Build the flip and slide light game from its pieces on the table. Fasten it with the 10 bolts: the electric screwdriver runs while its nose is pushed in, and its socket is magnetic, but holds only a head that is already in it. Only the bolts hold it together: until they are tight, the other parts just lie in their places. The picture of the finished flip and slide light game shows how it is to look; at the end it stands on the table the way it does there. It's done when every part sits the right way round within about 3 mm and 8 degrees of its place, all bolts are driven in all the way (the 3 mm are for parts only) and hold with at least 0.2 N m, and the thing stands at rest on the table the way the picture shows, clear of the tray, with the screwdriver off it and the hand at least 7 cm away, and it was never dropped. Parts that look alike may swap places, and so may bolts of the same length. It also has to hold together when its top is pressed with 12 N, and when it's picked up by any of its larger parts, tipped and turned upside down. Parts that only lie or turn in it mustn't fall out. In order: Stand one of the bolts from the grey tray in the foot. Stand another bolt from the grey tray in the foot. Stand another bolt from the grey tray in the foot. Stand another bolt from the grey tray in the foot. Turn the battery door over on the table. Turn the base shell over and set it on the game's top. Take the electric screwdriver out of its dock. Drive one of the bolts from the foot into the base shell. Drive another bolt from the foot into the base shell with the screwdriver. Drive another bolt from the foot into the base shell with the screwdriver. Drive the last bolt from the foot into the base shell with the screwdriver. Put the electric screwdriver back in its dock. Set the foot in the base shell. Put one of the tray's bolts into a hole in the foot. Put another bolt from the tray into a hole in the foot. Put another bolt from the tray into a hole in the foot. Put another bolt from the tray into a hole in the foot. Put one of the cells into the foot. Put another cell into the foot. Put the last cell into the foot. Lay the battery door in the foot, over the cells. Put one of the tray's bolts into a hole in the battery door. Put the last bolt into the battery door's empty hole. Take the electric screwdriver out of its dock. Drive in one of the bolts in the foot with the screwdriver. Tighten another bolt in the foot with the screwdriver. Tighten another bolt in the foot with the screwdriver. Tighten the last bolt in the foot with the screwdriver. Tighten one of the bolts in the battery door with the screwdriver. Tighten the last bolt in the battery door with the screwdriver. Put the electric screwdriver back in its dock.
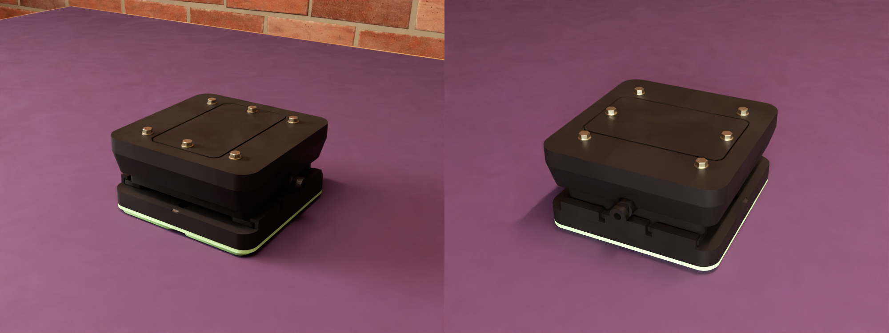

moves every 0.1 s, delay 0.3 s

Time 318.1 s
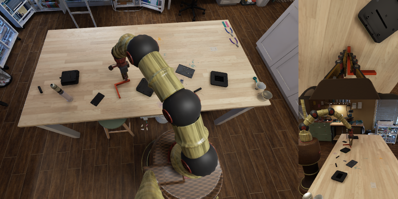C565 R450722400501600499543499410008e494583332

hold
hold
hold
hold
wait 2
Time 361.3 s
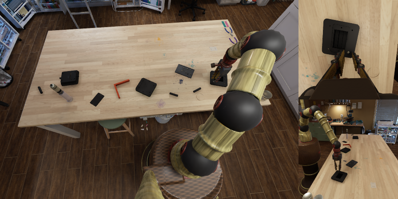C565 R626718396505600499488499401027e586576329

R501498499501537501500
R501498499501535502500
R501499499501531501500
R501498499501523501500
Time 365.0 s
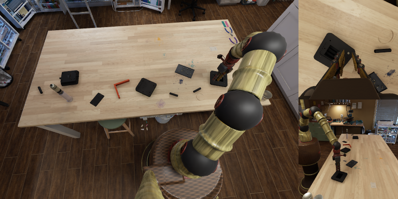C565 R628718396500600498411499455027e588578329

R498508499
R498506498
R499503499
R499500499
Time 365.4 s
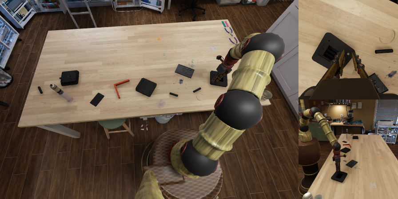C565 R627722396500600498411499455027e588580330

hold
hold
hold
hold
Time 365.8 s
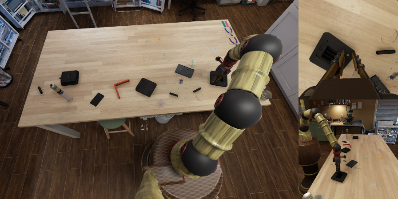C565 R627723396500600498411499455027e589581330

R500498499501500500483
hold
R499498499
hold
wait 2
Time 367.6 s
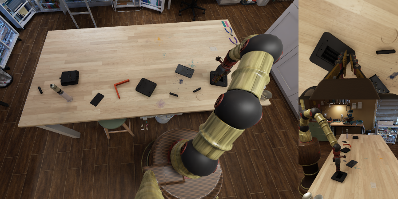C565 R627723396500600499411499455010e589581330

hold
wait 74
R499494499
R499489499
R497485500500493499500
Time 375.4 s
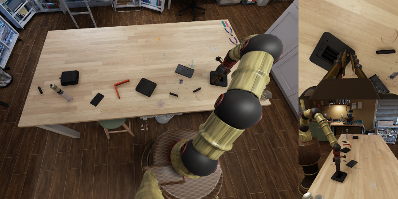C565 R627723396500600499411499455015e589581330

R493486501500483499503
R489489502501473500500
R488493503501467500500
R487496503501463500500
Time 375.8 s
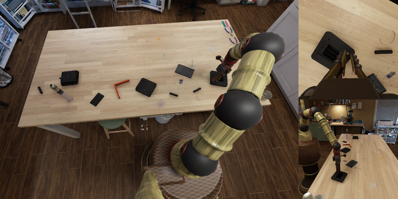C565 R626720396500600499414500449015e588578329

R486497504501462500494
R486497504501462500500
R487497503501462500500
R488498502501462500505
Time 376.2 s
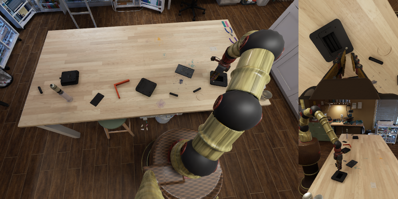C565 R621718398500600501453501412018e584576329

R488499501501462500500
R488499502501462500500
R488498503501462501500
R488498503500462501500
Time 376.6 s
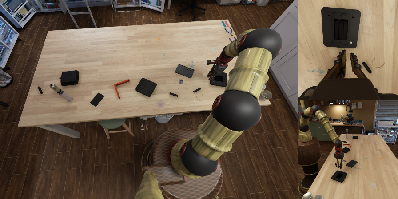C565 R616718399500600502505502400013e582575330

R489498503500461501500
R489498503501461501500
R490498504501462501500
R490497505501462501500
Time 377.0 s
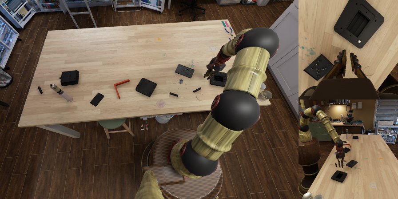C565 R611718401497600501557502418013e581575331

R490497505500462501500
R490497505500462501500
R490498505500462501500
R490499505500462501500
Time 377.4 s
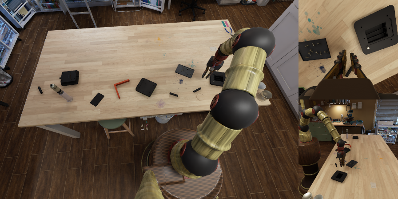C565 R607717403495600500591505459013e579576332

R489498506500462501500
R489498505500462501500
R490497505500462500500
R490498505500462500500
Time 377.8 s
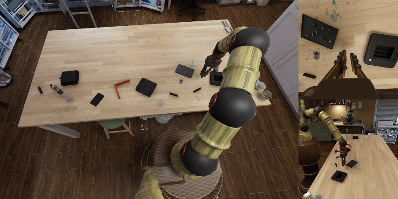C565 R603717405494600496599506512013e577578335

R489498507499462500500
R489499507499462501500
R488499507499462501500
R488499507500462500500
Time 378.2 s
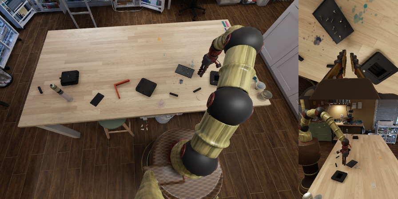C565 R600717407496600494583507556013e575579337

R488498507500462500500
R488497507499462500500
R488498506499462500500
R488499506499462499500
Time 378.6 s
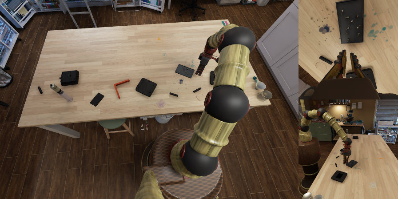C565 R596717411500600491535509593013e571581340

R487499507500462499500
R487501507500462500500
R486503507500462500500
R487509506500465499500
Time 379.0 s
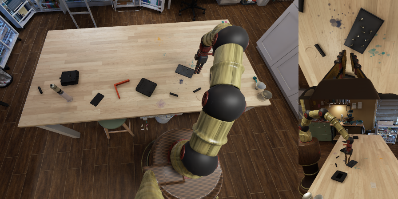C565 R592718414505599490489511599013e567582341

R488513505500470499500
R492513502500480499500
R496508500500491500500
R499503499
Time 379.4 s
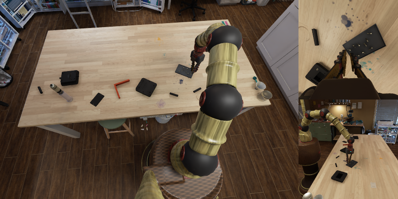C565 R586722418510599493437512577013e562584343

R500501498
R500501499
hold
R499500499
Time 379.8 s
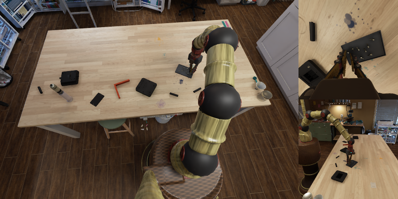C565 R586724418511599494431512572013e562585344

hold
hold
hold
hold
hold
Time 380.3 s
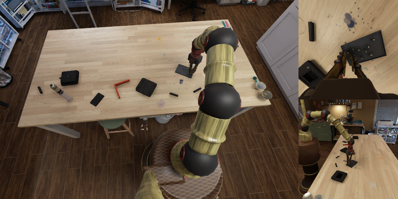C565 R585725418511599494432512572013e562586344

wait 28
R500498499
R500496500500500501500
R500493500499500502500
R501493501497500506500
R501496502495500509500
R502498504493500514500
R502499505492500516500
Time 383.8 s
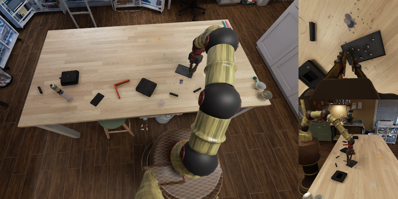C565 R586724418507599492431511572013e563586345

R503499505493501515500
R502500503495501512500
R501499501497501508500
R499498500498500505500
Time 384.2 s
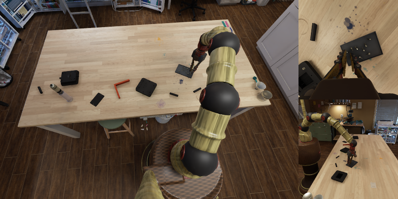C565 R586724420487598482430504571013e571596349

R499498500498500503500
R500498500499500502500
R500500499499501502500
R500498500499501502500
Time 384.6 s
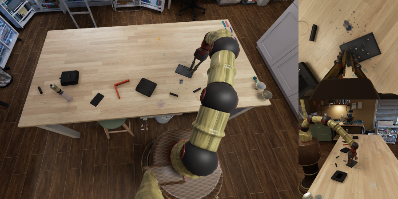C565 R587724421479595478430501572013e574601351

hold
R499498499
hold
hold
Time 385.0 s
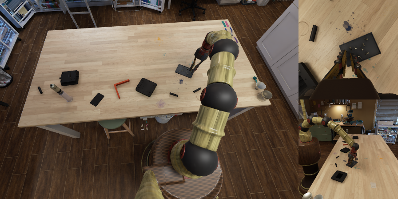C565 R587724421476594477431500572013e575604351

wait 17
R499500498
R498502498
R498504497
R498503497
R498502497
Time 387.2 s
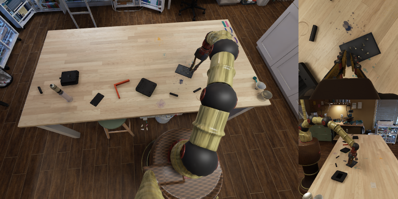C565 R587725421476594477431500572013e575604351

R498501499
R499500499
R499500499
R499500498
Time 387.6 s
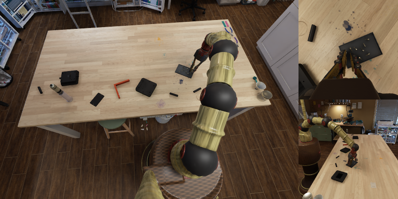C565 R586727421476594477431500572013e575605351

hold
R499498499
hold
hold
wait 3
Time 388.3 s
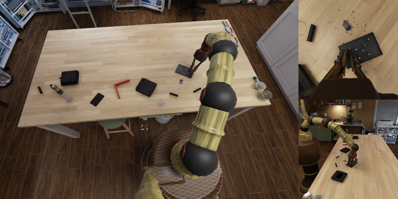C565 R586727421476594477431501572013e575605351

R499498498500500500487
hold
hold
hold
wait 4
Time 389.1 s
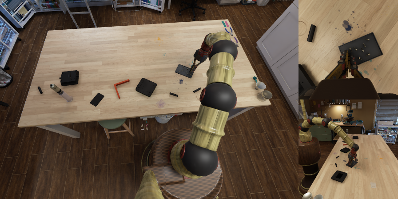C565 R586727421476594476431501572000e575605351

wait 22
R499498499500500500514
hold
hold
hold
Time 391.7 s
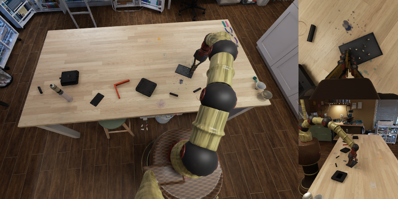C565 R586727421476594476431501572000e575605351

hold
hold
hold
hold
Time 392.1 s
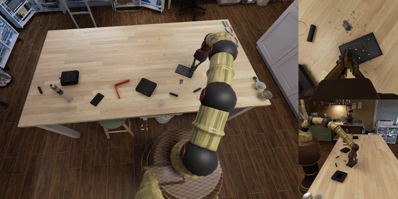C565 R586727421476594476431501572008e575605351

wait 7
R500496499
R499490498
R496485495503500497500
R488484488508500492500e485457491
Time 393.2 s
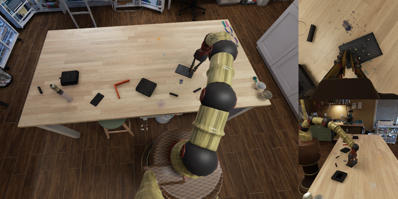C565 R586727421476594476431501572014e575605351

R480486481512500488500
R477487478514500486500
R480493479511500487500
R488495488507500492500
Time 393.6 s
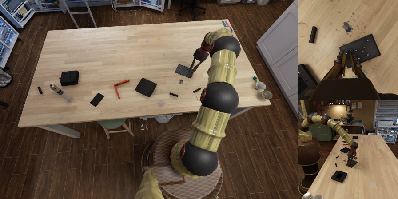C565 R583725417483597483431500572014e569590346

R494497495503500496500
R497499497501500498500
R498497497501500499500
R498497497501500499500
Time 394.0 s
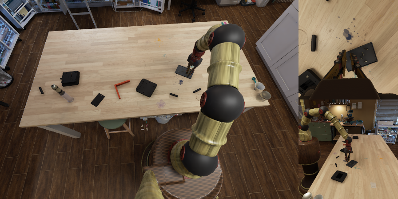C565 R578723413497600497431500572014e563579341

R498497497501500499500
hold
hold
hold
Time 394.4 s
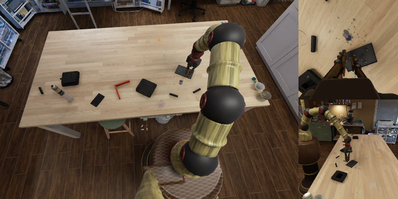C565 R576723411499600499431500572014e561578339

hold
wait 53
R500496499501503500500
R502495500501507499504
R504494501501515498500
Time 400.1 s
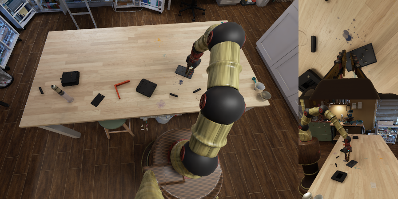C565 R576722411500600499431500572014e561577339

R506496501501523498500
R508497502502530497500
R510498503502535496500
R511498504502537496500
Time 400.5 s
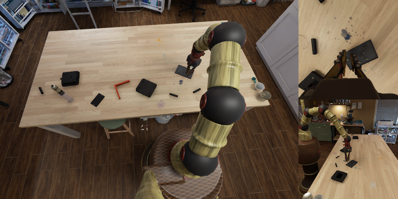C565 R578721412502600500446500584018e561576339

R511498505501538496500
R510499505500538496500
R509501505500537495500
R508506504499534496500
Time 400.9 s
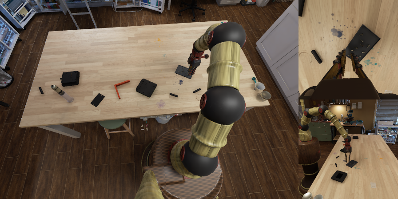C565 R582721413507600501488500599018e561577339

R507511503499528497500
R504511501500517498500
R501507499500507498500
R499502499
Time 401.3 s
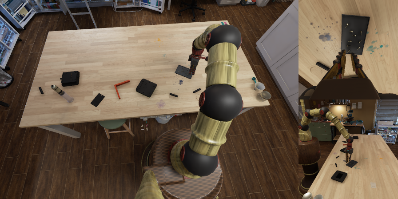C565 R586724416512599495541500591018e562584343

R499502499
hold
R499501499
hold
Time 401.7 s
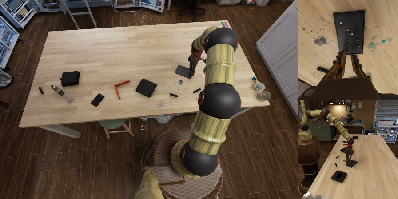C565 R586727416513599494547500588018e562586345

hold
hold
hold
hold
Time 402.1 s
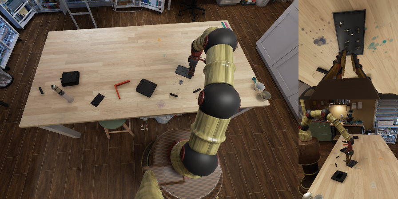C565 R586727416513599494547499588018e562586345

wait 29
R500500499
R500501499
R500502499
R500502499
R500502498
R500502498
R500502498
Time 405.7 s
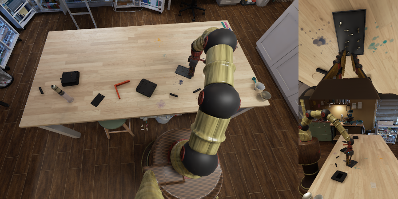C565 R586728416513599494547500588018e562587345

R500503499
R500502499
R499501499
hold
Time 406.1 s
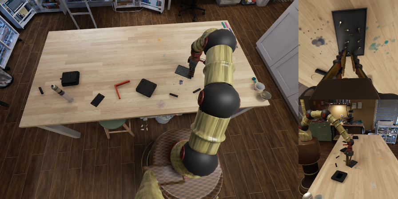C565 R586730415513599494547500588018e562589346

R499500498
R500498499
hold
hold
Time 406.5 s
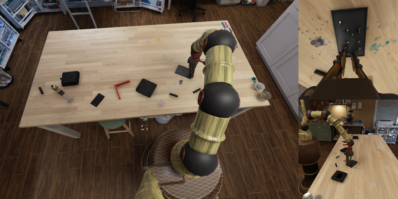C565 R586731416513599494547499588018e562589346

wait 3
R499498498
hold
R499498498500500500490
hold
hold
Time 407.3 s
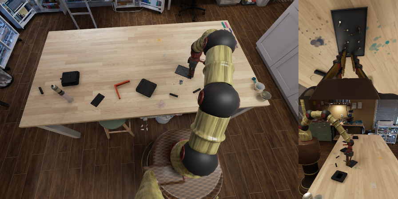C565 R586731415513599494547500588018e562589346

hold
hold
R499498499501500500497
hold
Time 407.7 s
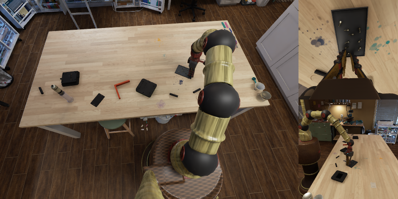C565 R586731415513599494547500588009e562589346

R500498499500500500500
hold
hold
hold
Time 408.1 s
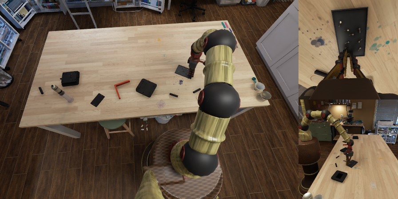C565 R586731415513599494547499588008e562589345

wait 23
R499496499
R499491499
R494484498500502500500
R485477496500506500500
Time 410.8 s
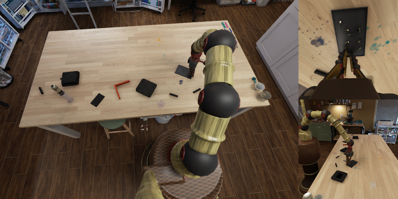C565 R586731415513599494547500588008e562589345

R471475495500511500500
R456479493500516500500
R447486492500520500500
R445491492500521500500
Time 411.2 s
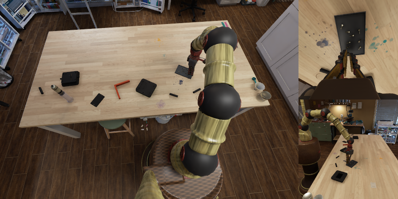C565 R582725414512599493552499586008e560585344

R446495493499522501500
R446496494499522501500
R446498493500522501500
R446497493500522501500
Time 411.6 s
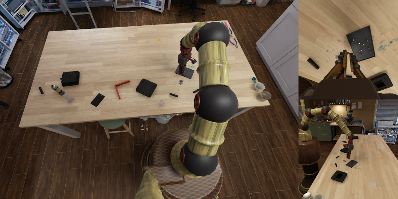C565 R559720412510599490576499565008e548579342

R448497492500521501500
R449498493500521501500
R449499492500522501500
R448499493500522501500
